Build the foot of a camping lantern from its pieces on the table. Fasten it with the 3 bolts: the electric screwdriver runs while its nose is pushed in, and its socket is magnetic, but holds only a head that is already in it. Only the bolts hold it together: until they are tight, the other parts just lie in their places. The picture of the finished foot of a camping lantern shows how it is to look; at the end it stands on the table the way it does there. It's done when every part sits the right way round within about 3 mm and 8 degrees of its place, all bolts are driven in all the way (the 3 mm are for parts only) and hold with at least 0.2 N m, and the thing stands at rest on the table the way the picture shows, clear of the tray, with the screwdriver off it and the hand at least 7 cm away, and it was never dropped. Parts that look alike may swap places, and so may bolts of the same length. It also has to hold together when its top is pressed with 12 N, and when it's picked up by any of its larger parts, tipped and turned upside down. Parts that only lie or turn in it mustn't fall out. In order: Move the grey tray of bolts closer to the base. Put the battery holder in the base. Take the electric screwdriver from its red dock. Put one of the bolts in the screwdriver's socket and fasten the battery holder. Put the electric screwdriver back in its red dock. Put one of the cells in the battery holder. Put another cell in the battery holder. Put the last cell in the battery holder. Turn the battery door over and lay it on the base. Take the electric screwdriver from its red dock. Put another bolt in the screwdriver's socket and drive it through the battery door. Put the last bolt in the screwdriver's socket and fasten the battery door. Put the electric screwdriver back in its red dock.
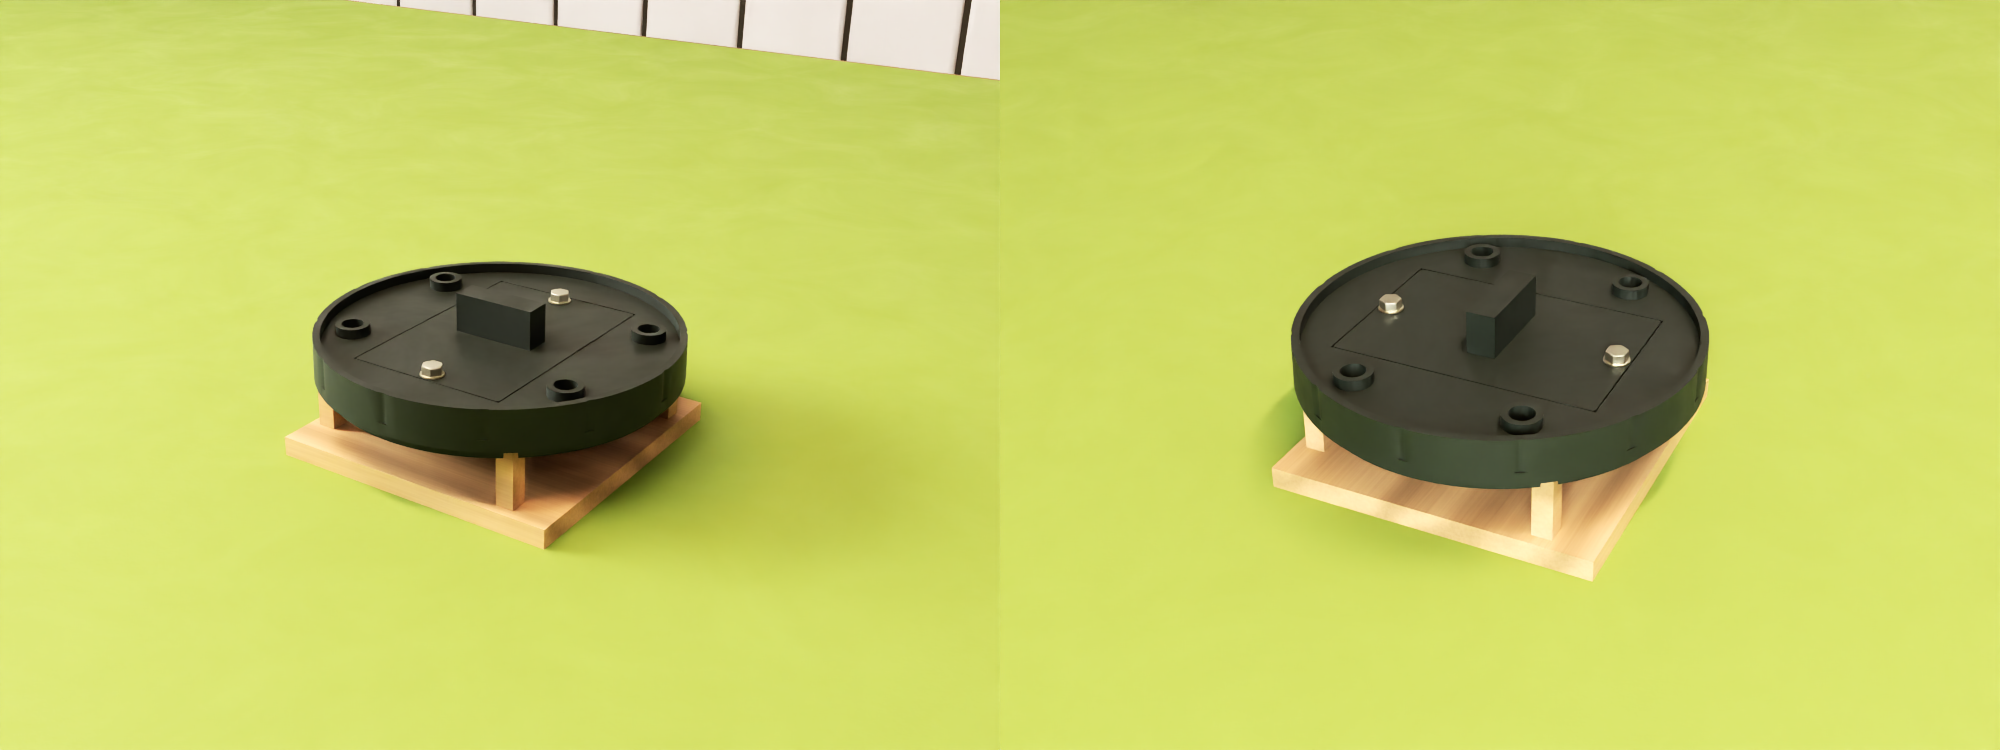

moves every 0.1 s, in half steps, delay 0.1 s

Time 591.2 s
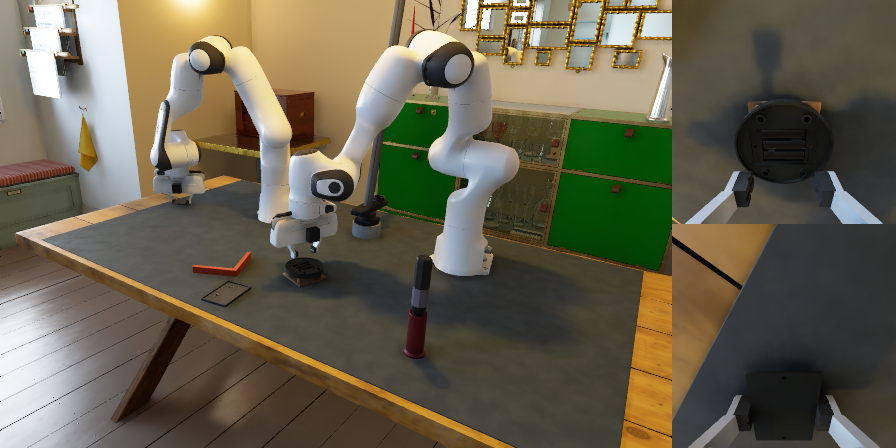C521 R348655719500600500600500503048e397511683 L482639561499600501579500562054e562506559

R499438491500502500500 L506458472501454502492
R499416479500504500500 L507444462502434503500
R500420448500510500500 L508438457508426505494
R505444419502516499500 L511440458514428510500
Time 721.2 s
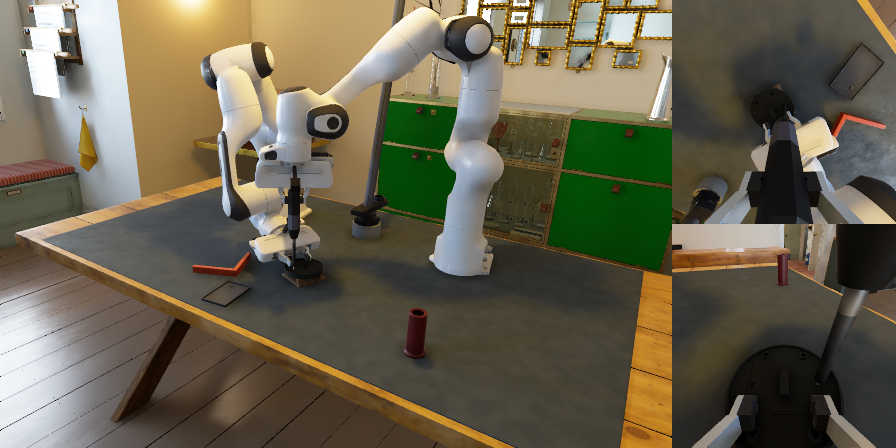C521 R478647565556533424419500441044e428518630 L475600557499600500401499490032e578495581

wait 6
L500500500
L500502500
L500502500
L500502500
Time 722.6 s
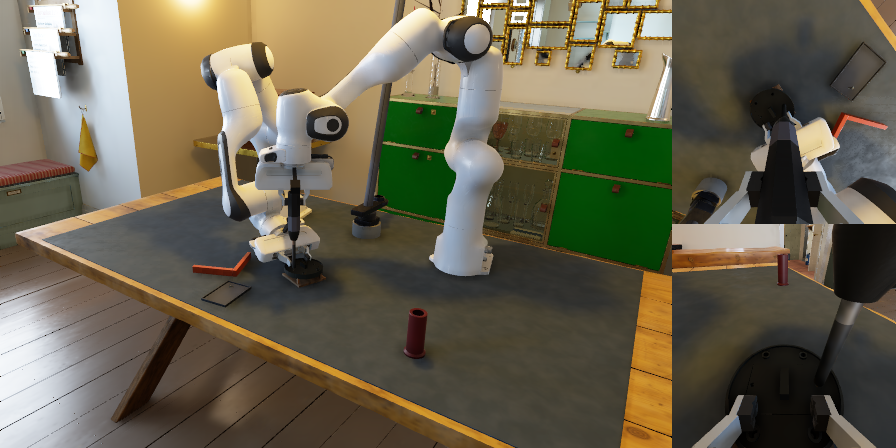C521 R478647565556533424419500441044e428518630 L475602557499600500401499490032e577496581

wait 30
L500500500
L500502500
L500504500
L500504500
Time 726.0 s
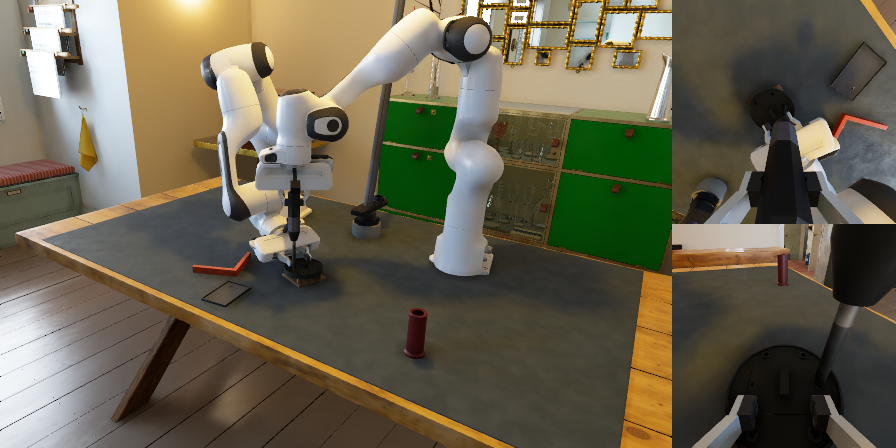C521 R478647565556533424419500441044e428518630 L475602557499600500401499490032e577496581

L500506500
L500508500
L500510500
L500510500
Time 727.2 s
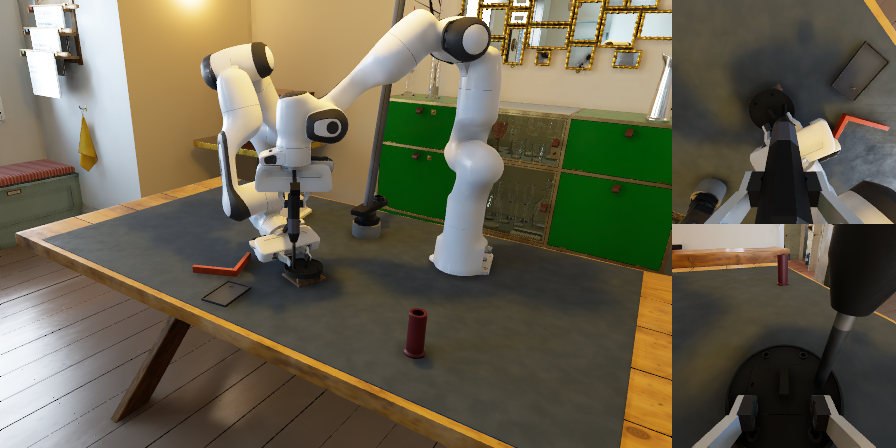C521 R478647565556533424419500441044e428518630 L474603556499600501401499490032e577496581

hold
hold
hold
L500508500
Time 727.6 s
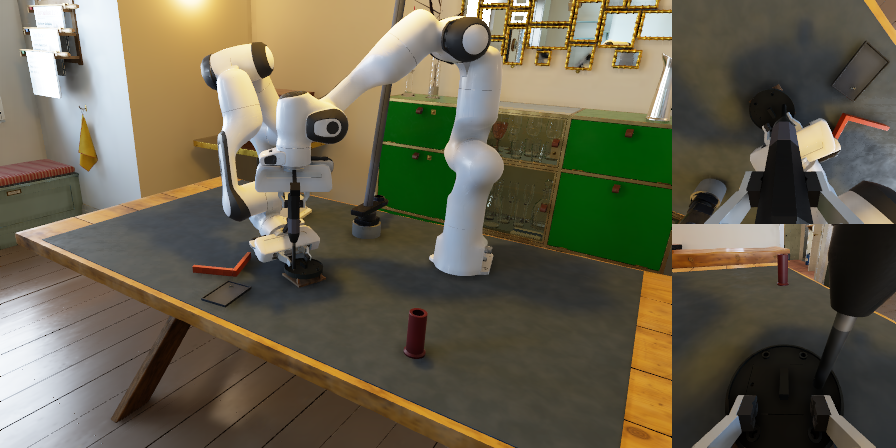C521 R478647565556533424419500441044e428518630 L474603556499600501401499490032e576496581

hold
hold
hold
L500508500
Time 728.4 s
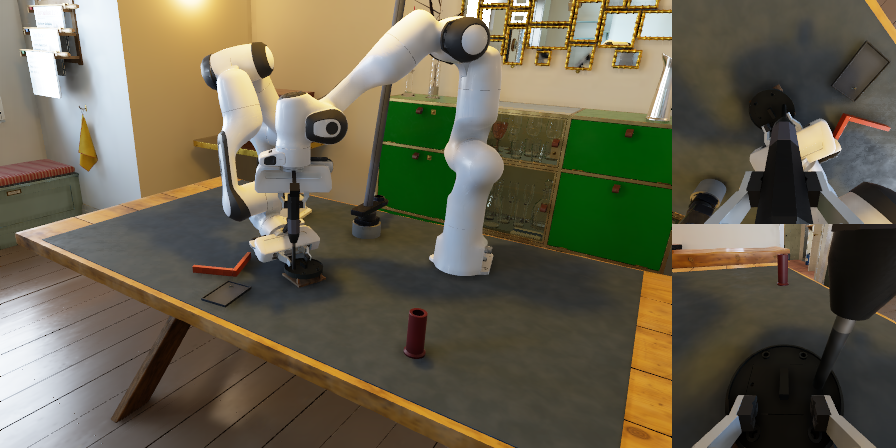C521 R478647565556533424419500441044e428518630 L474604557500600501401500490032e576496581

hold
hold
hold
L500508500
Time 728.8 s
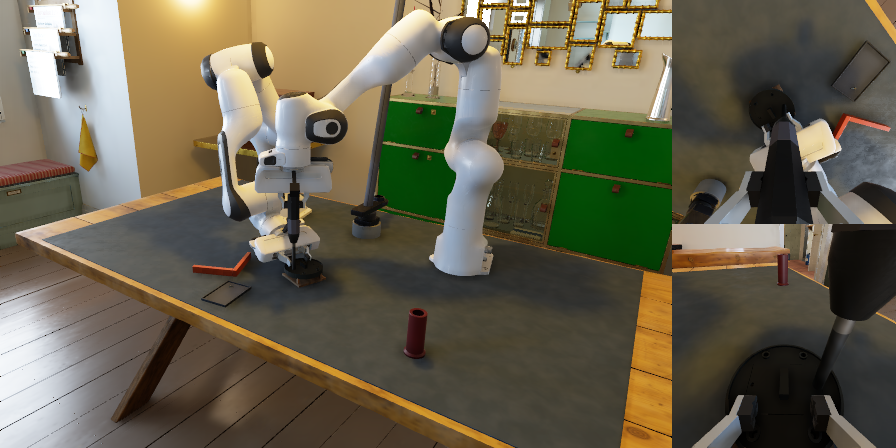C521 R478647565556533424419500441044e428518630 L474604557500600501401500490032e576496581

hold
hold
hold
hold
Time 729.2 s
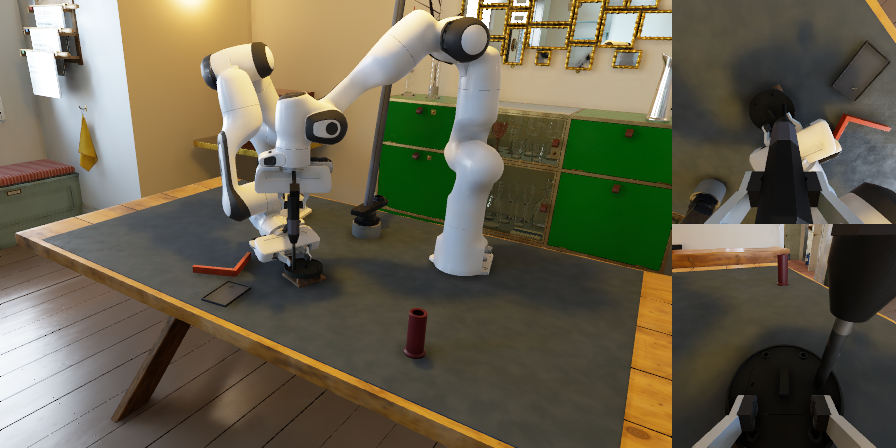C521 R478647565556533424419500441044e428518630 L474604557500600501401500490032e576496581

hold
hold
hold
hold
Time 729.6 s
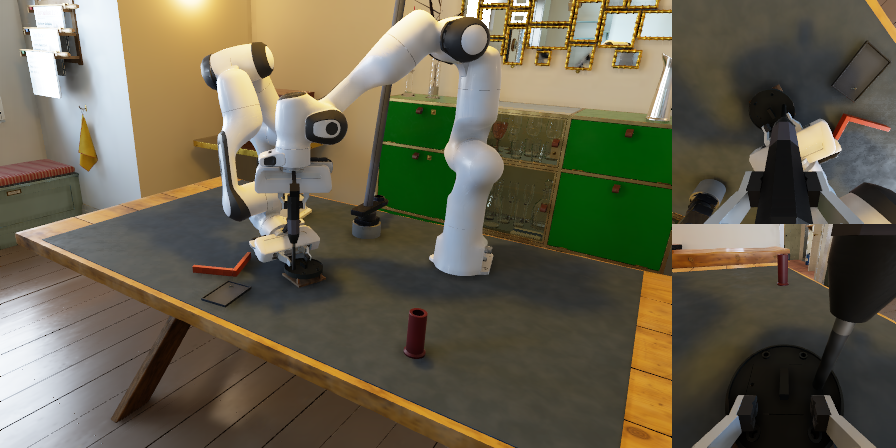C521 R478647565556533424419500441044e428518630 L474604557500600501401500489032e576496581

L500504500
L500494500
L500482500
L502468499
L500448500
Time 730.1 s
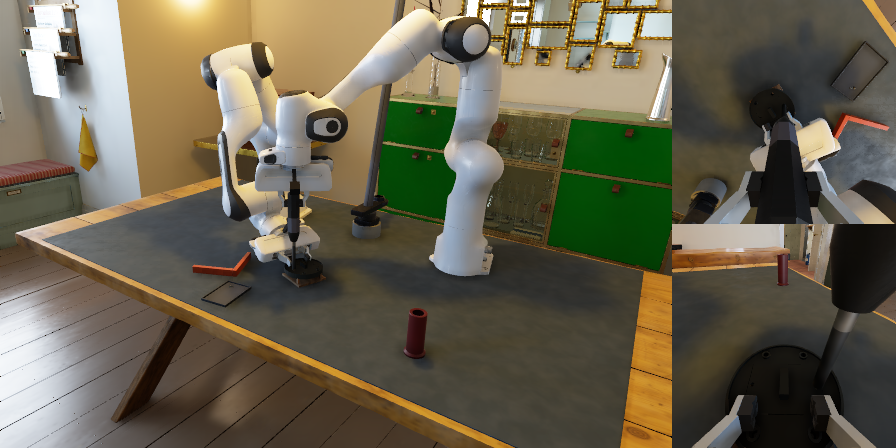C521 R478647565556533424419500441044e428518630 L474601557499600500401499490032e578496581

L500436500
L500440500
L500456500
L500476500
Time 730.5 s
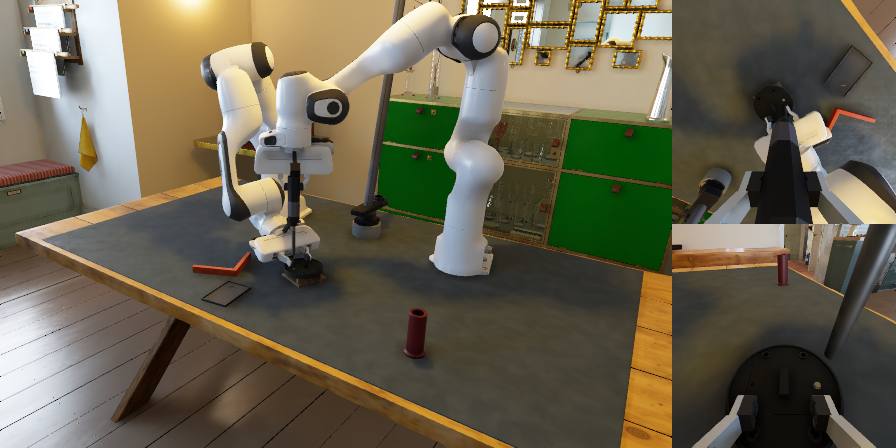C521 R478647565556533424419500441044e427518630 L474589557499600500401499490032e583494581

L500488500
hold
hold
hold
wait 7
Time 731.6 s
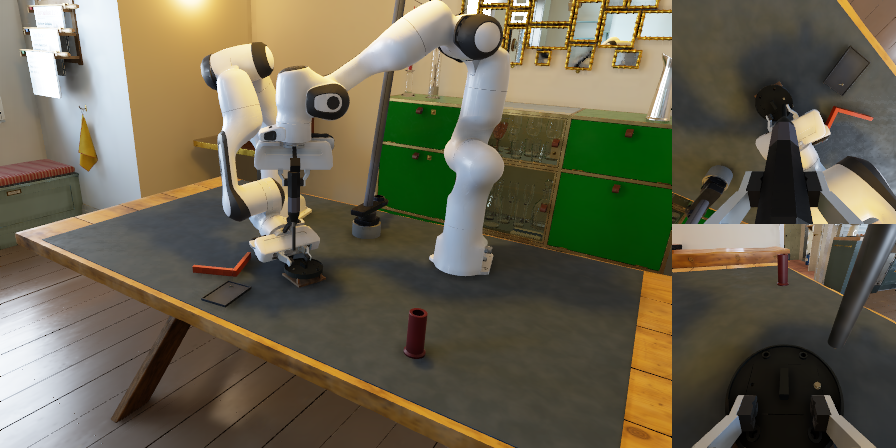C521 R478647565556533424419500441044e428518630 L474588557499600500401499490032e584494581

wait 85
R499498503 L503498493
R499484503 L510500482
R490466514 L522498460
R474450533499500503503 L534496438
R462452541495494518500 L540494421
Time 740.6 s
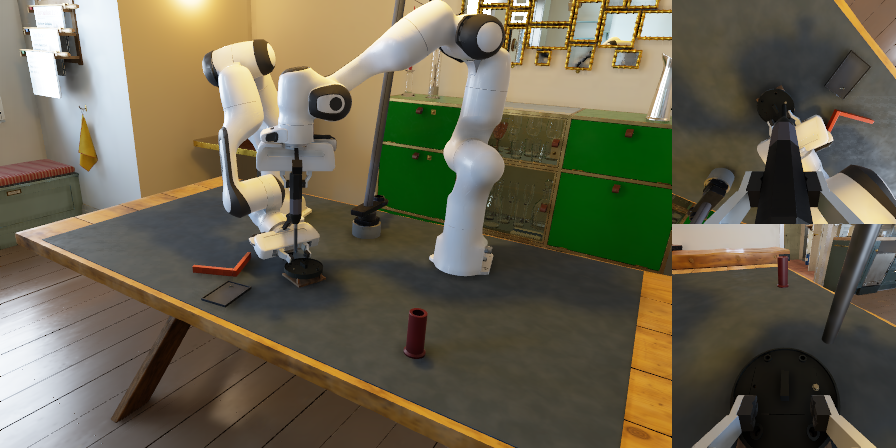C521 R477643567556534424419500441044e430512637 L478588551499600500401499490032e586494581

R459464528487484539496 L541496415e520498483
R463482509482474554500 L544498416
R470494490480470562491 L544494416
R477500482478466563500 L544494416
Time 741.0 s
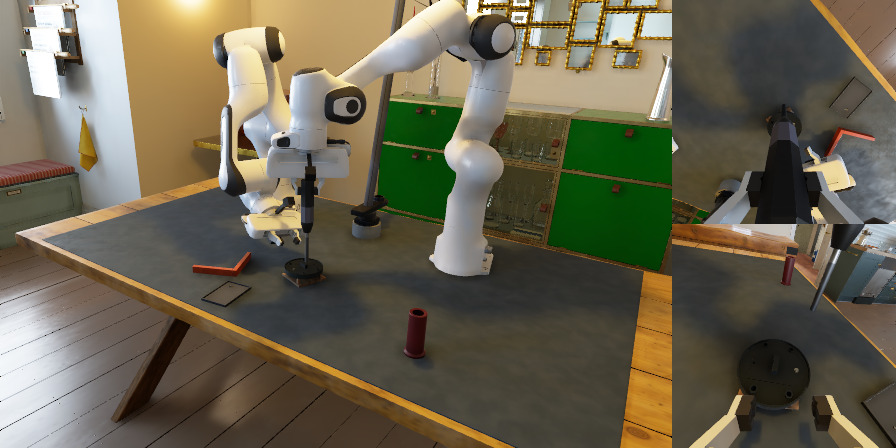C521 R469636572554543427432472433038e436504646 L487588533499600501401499490032e590494578

R479502478480464562500 L544498416
R477504479482464561500 L539500423
R477502479482462561496 L532498435
R476502480482460561500 L523498455
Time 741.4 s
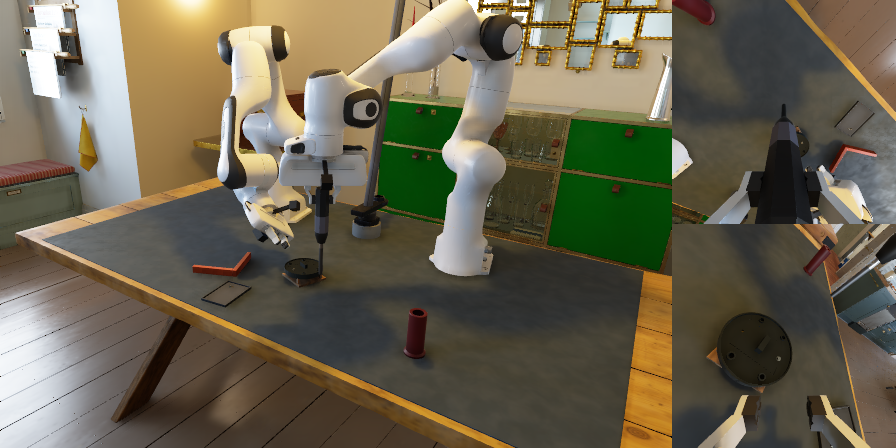C521 R463637567550557435479435427034e439504646 L496588515499600501401499490032e590494576

R476502480482458558500 L516500469
R478504481486456556500 L508500483
R479506482487454555496
R478506483486452553500
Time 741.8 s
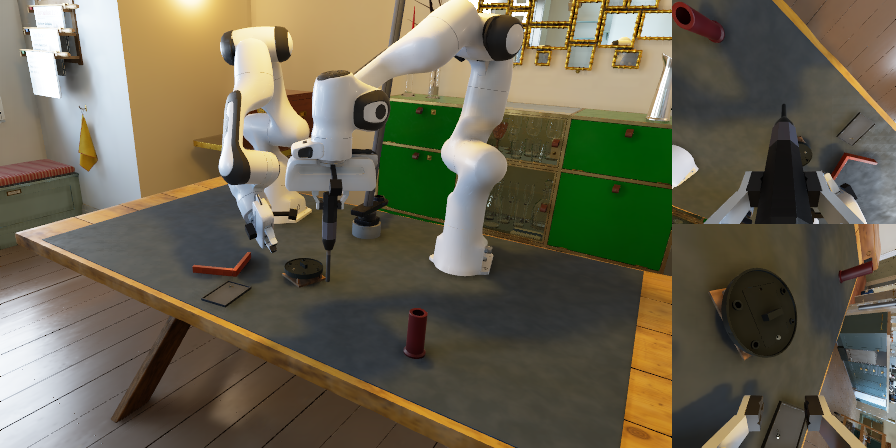C521 R458637563544569442531428438030e441504644 L499588511499600500401499490032e590494575

R478506483488450552500
R478504483489448550500
R478502481490446549496
R477502482492444548500
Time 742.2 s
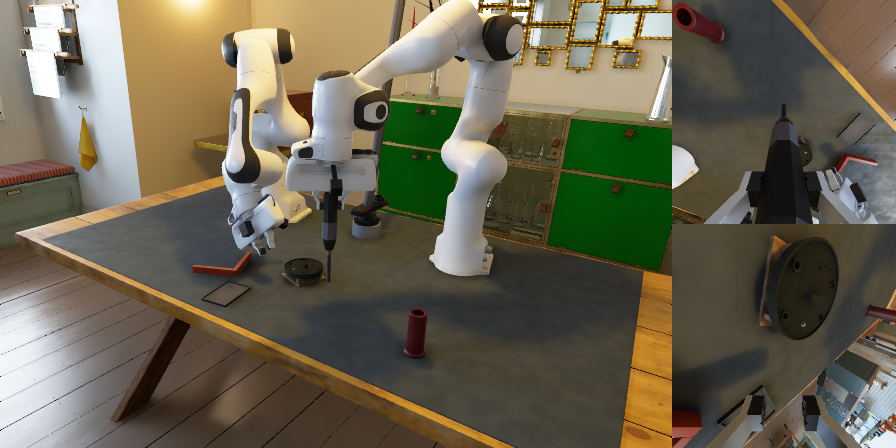C521 R454638559537579452575444465026e442506641 L499588511499600500401499490032e590494575

R478500481491444546500
R477502482493442542500
R477502482495440541496
R478502481497438540500
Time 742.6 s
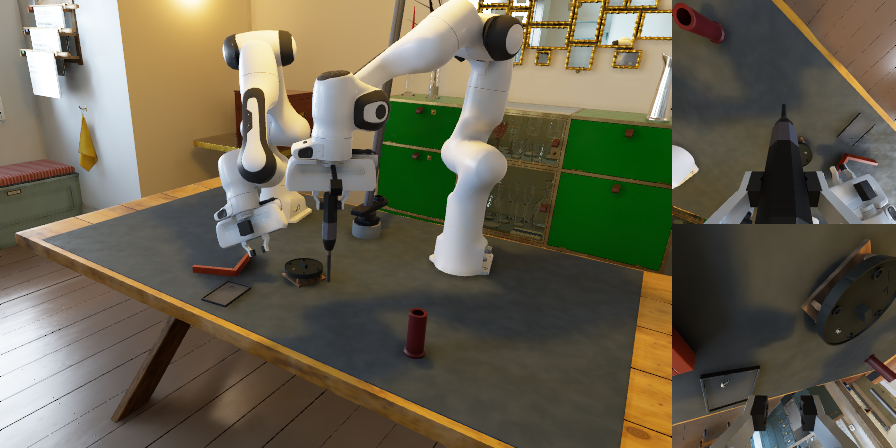C521 R449638556531587461594467501022e443507639 L499588511499600500401499490032e590494575

R478502481496438538500
R477504482498436534500
R478502483500436533496
R478502483501434532500
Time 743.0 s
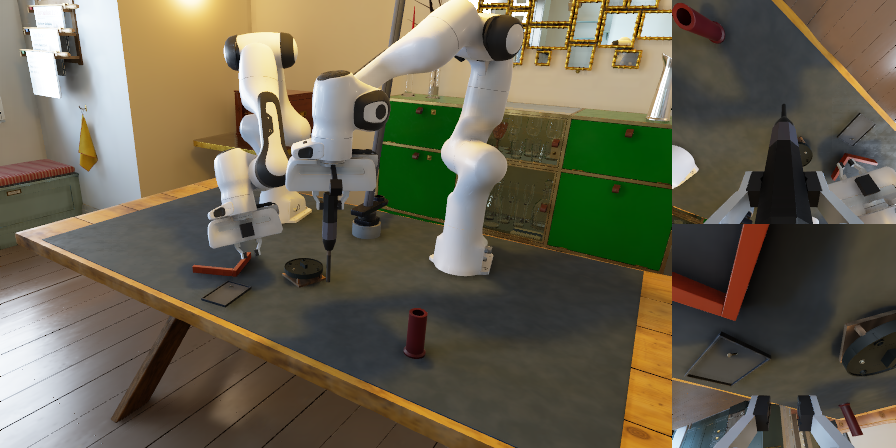C521 R444639552523593472588493546018e445508638 L499588511499600500401499490032e590494575

R478502483503434531500
R474502485505434527500
R475498483506432525496
R475500483507432522500
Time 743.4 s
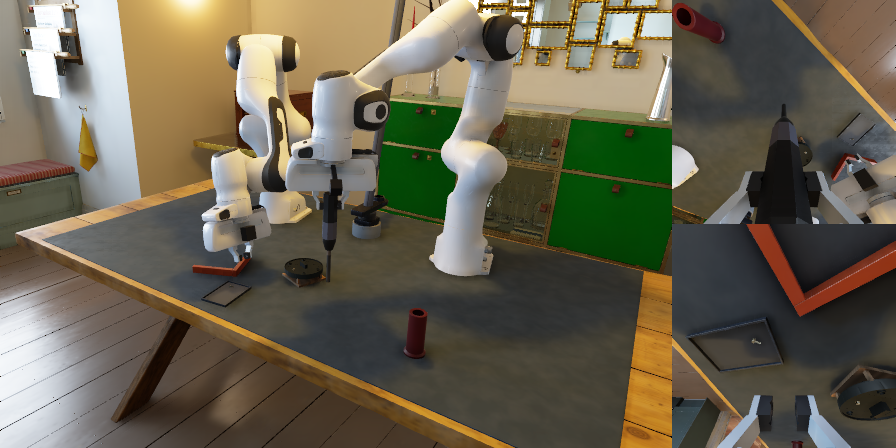C521 R439639548512598485549507587014e446510636 L499588511499600500401499490032e590494575

R478500483510432520500e505510485
R478506483512432519500
R477514482512430516500
R480536487510444512500
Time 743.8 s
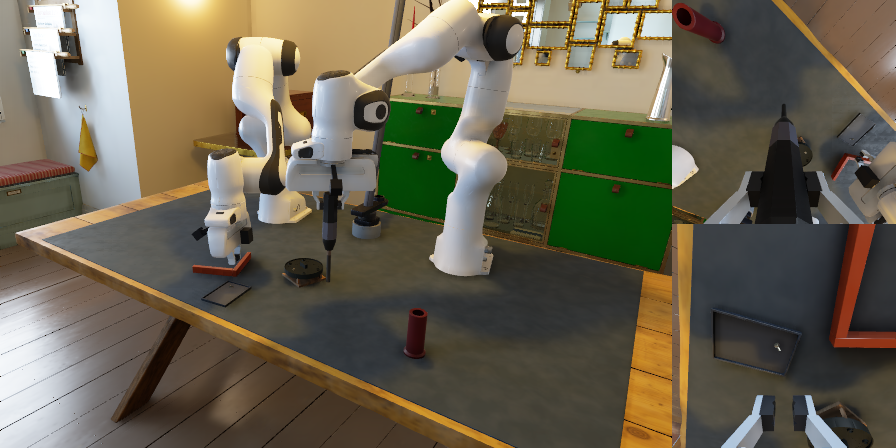C521 R434640545504600496505504600014e446513632 L499588511499600500401499490032e590494575

R486554490505466508503
R495558496502486503500
R499544498500496500500
R502522499500500500495
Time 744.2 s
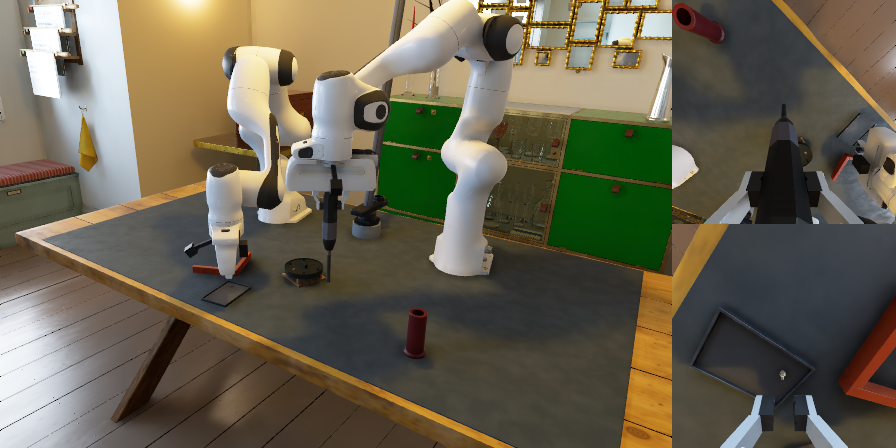C521 R432651543500600500481500598017e444520625 L499588511499600500401499490032e590494575

R501510502500502500500
hold
hold
hold
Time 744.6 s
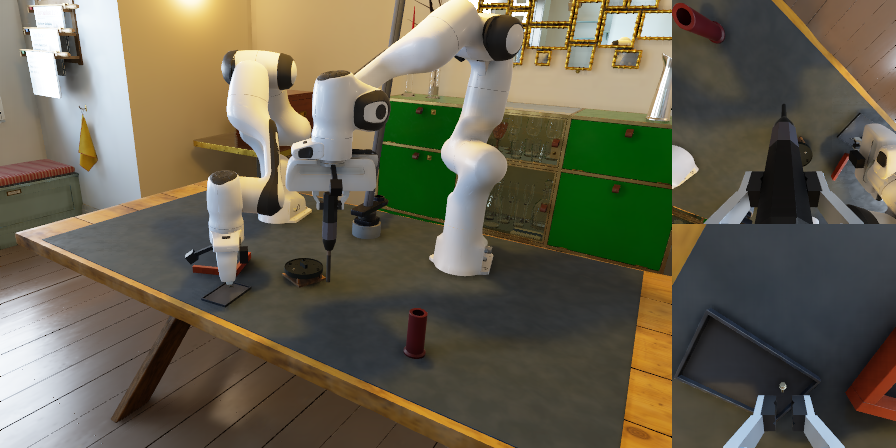C521 R432652543500600501482499598012e444520624 L499588511499600500401499490032e590494575

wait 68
R500504500
R500512500
R500516500
R502514499
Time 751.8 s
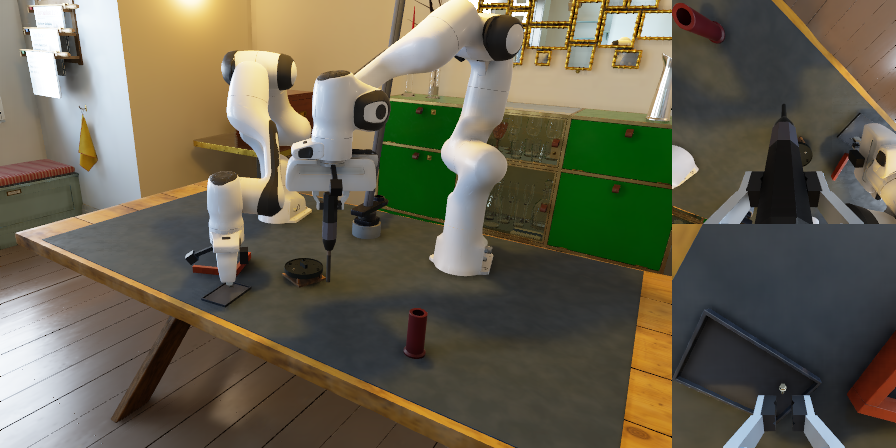C521 R432654543500600501482499598012e444521623 L499588511499600500401499490032e590494575

R501510497
R500506500
hold
hold
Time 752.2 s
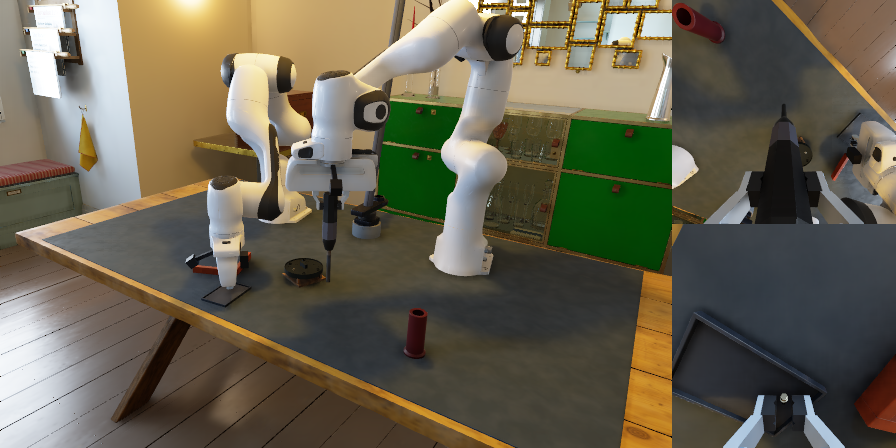C521 R432656543500600500482500598012e444522623 L499588511499600500401499490032e590494575

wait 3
R500502500
R500506500
hold
R500504500
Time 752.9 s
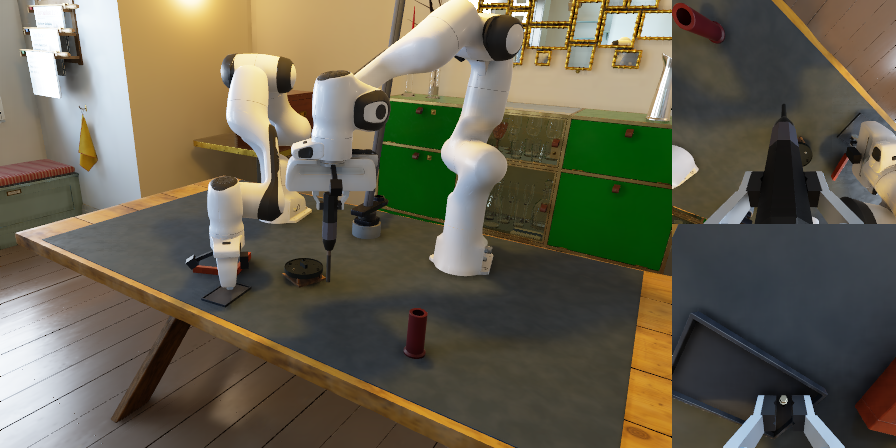C521 R432656543500600501482499598012e444523622 L499588511499600500401499490032e590494575

R500502500
R500504500
R500504500
hold
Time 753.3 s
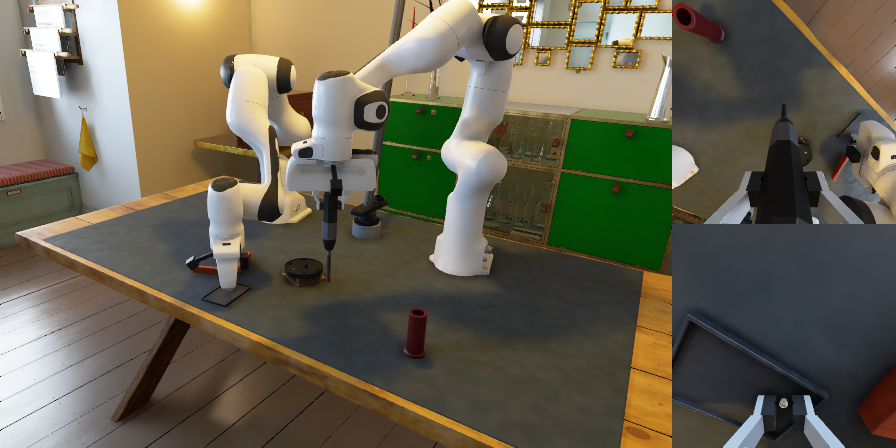C521 R432657543500600500482499598012e444523622 L499588511499600500401499490032e590494575

hold
R500502500500500500488
hold
hold
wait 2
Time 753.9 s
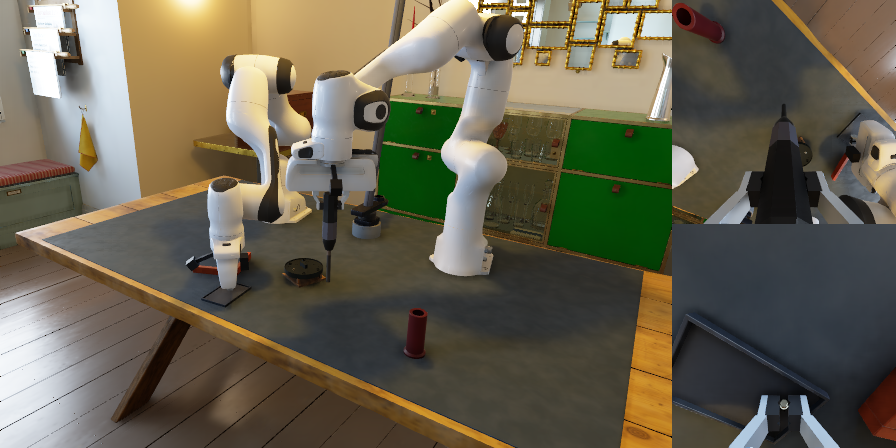C521 R432657543500600500482500598006e444523622 L499588511499600500401499490032e590494575

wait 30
R501500502
R501492502
R500482500500502500500
R494480494500520500500
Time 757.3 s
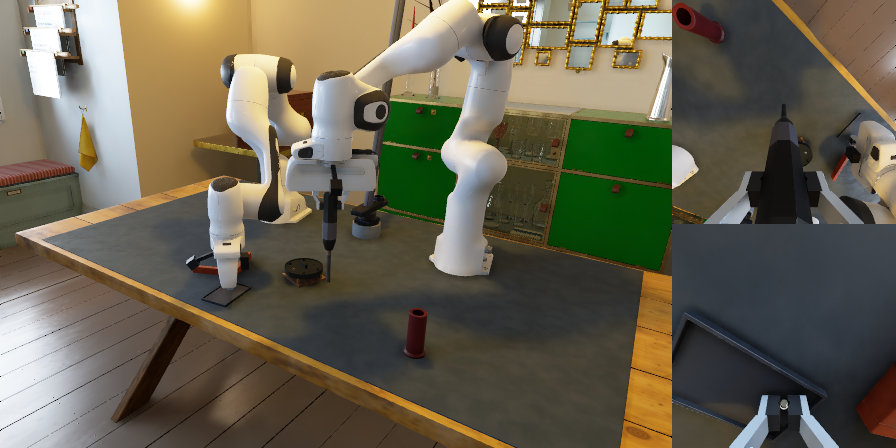C521 R432655543500600500484500599006e444522623 L499588511499600500401499490032e590494575

R490486492500544500500e517498501
R488494489500558500500
R489498486500562500500
R488504489501558502500
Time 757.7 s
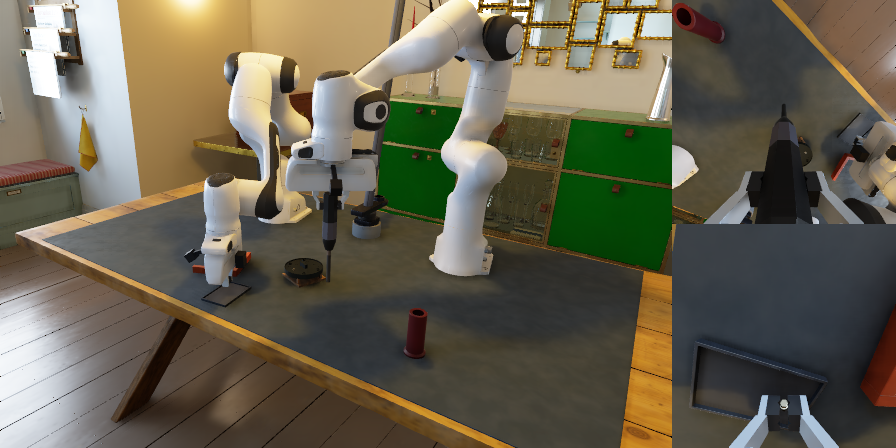C521 R430654541500600501521499598006e447523622 L499588511499600500401499490032e590494575

R491504489498548501500
R494510494498528501500
R496514498500510500500
R500512500500502500500
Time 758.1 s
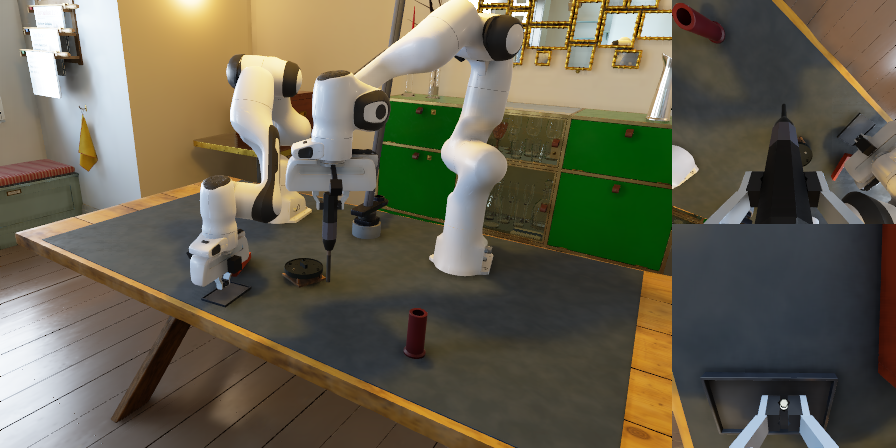C521 R429656539500600501544499590006e449525621 L499588511499600500401499490032e590494575

hold
R500502500
R500504500
hold
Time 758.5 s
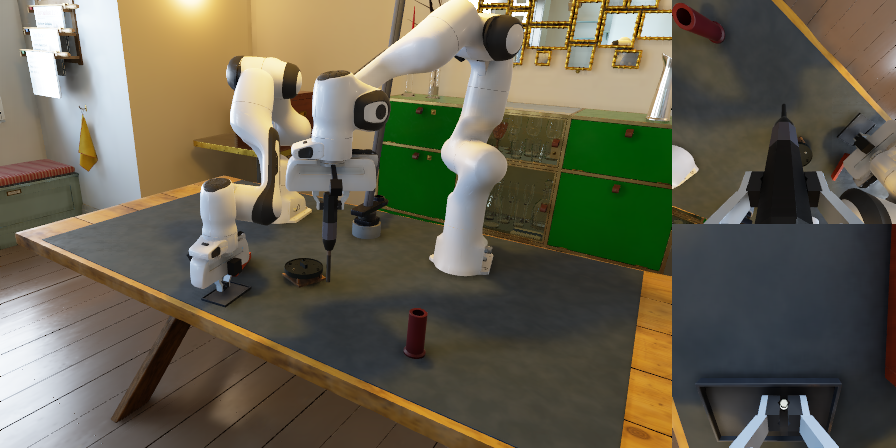C521 R429657539500600500544500590006e449525620 L499588511499600500401499490032e590494575

R500504500500502500514
R502502499500502500506
hold
hold
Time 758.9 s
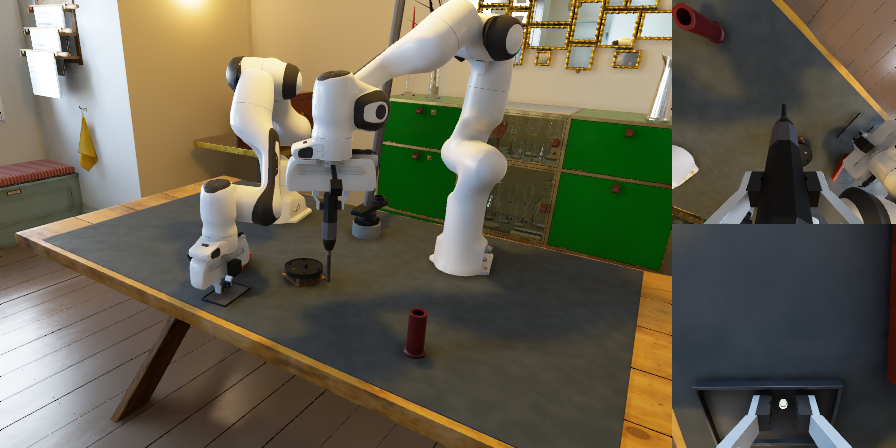C521 R429657539500600500545500589012e449525620 L499588511499600500401499490032e590494575

R498502501500500500507
R500500500
hold
hold
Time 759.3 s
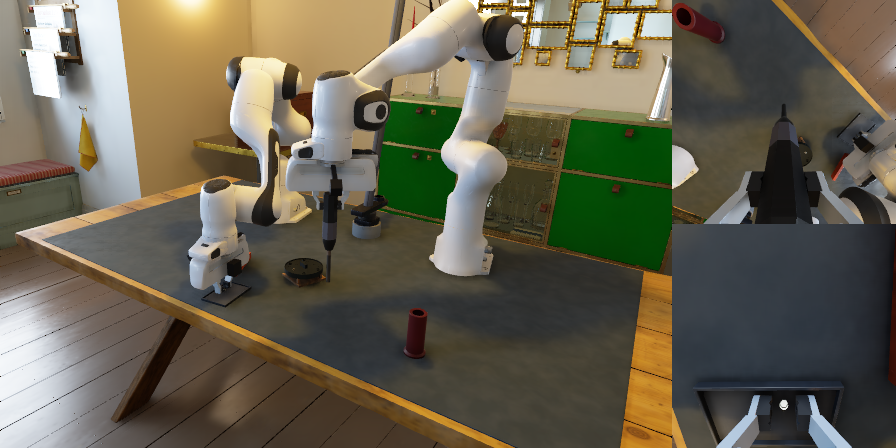C521 R429657539500600500545500589019e449526620 L499588511499600500401499490032e590494575

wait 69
R500498500
R500490500
R502484499500500500494
R510480496
R513480494502500499490
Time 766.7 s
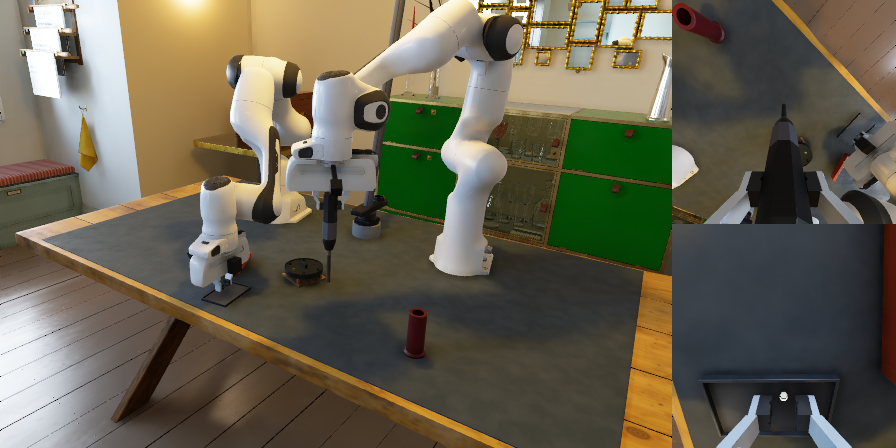C521 R429655539500600500545500589018e449524621 L499588511499600500401499490032e590494575

R514484491
R510492494
hold
hold
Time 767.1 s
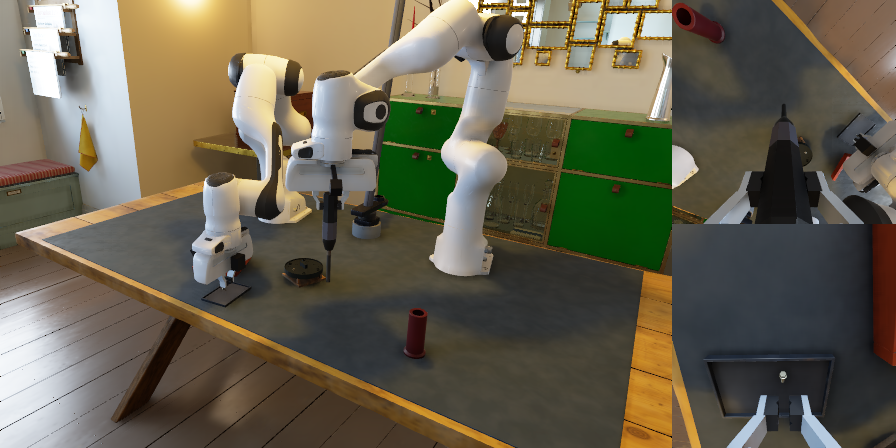C521 R432652538500600501545499589008e450523622 L499588511499600500401499490032e590494575

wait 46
R500502500
R500510500
R499516498
R499516498
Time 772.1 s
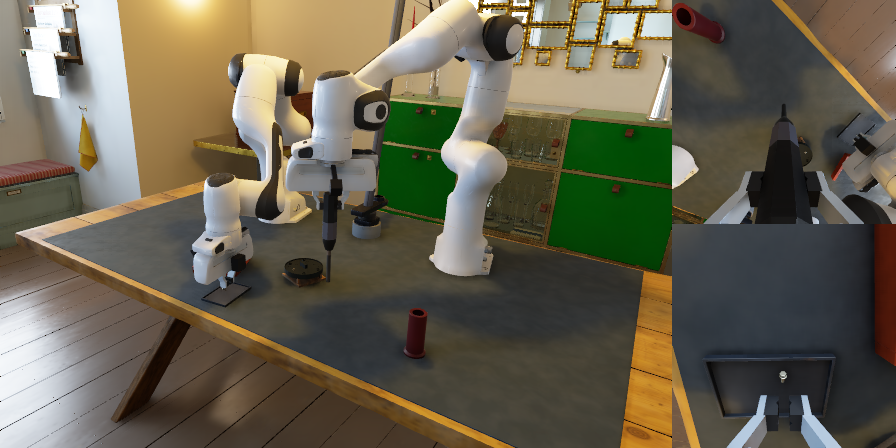C521 R432654538500600501545499589008e450524621 L499588511499600500401499490032e590494575

R499510498
hold
R500502500
hold
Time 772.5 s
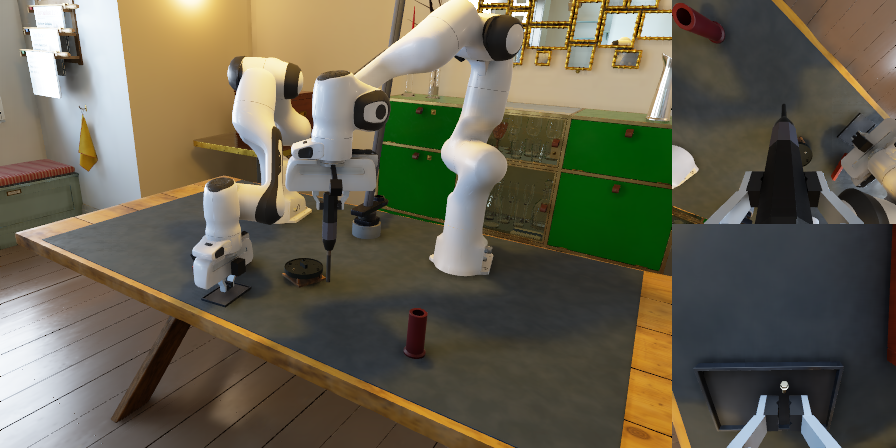C521 R432656538500600501545499589008e450525620 L499588511499600500401499490032e590494575

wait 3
R500502500
R500504500
R500506500
R500504500
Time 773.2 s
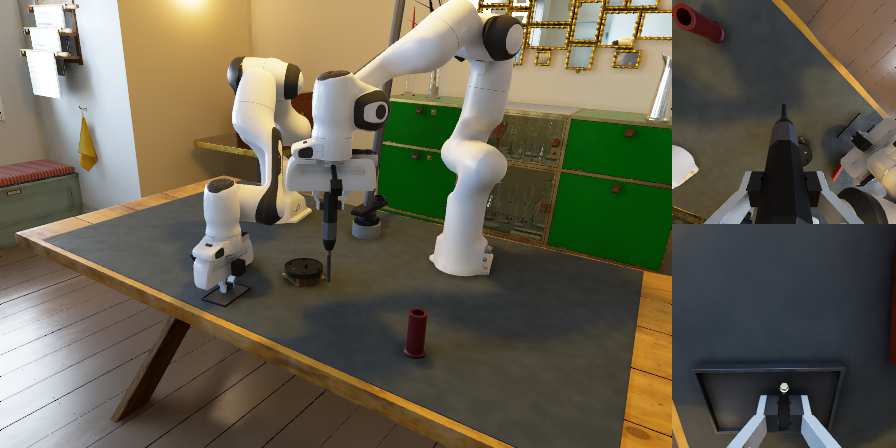C521 R432656538500600501545499589008e449526620 L499588511499600500401499490032e590494575

R500504500
hold
R498504501
R500502500500498500492
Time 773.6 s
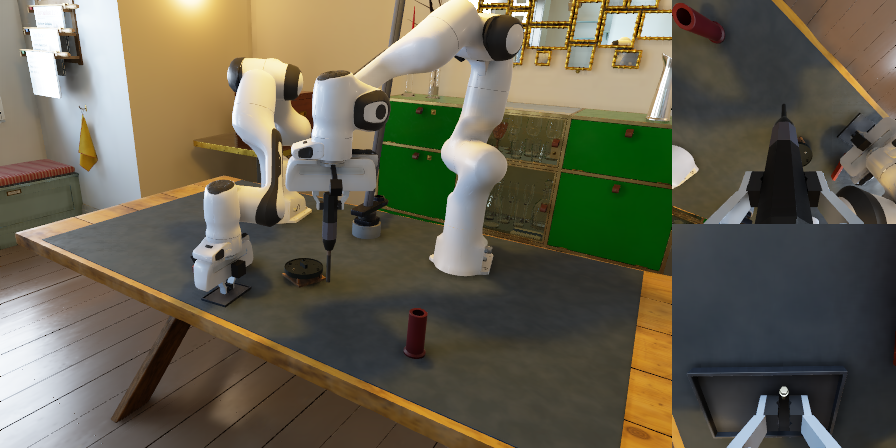C521 R431657538500600501545499589008e449526620 L499588511499600500401499490032e590494575

R500502500
hold
hold
hold
